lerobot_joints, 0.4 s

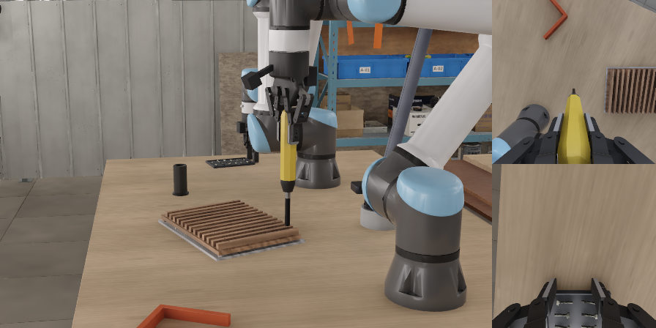R joints -88 1 145 146 90 -100, 205 -744 23, 0 -1 -100, -21 98 -1, 50. L joints -4 -38 121 84 90 18, 301 301 303, 0 -1 -100, 37 -93 1, 29. Camera 569 1569 539, -14 -96 -23, -99 15 0
{"right_j1.pos": -87.8, "right_j2.pos": 0.6, "right_j3.pos": 145.2, "right_j4.pos": 146.0, "right_j5.pos": 90.1, "right_j6.pos": -100.0, "right_grip.pos": 59, "left_j1.pos": -3.7, "left_j2.pos": -37.7, "left_j3.pos": 121.5, "left_j4.pos": 84.1, "left_j5.pos": 90.1, "left_j6.pos": 17.7, "left_grip.pos": 34}

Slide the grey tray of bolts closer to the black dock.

{"right_j1.pos": -82.6, "right_j2.pos": 1.9, "right_j3.pos": 144.1, "right_j4.pos": 146.1, "right_j5.pos": 89.7, "right_j6.pos": -94.9, "right_grip.pos": 59, "left_j1.pos": -3.7, "left_j2.pos": -37.7, "left_j3.pos": 121.3, "left_j4.pos": 83.9, "left_j5.pos": 90.1, "left_j6.pos": 17.7, "left_grip.pos": 23}
